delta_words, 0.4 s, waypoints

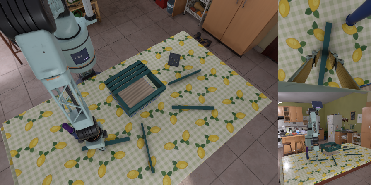R -230 1021 208, 0 100 0, -21 0 98, 42. Base. Camera 1050, 0 87 50, 100 0 0

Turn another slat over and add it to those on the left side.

R right 0 tipright 1 close 42 B500500500
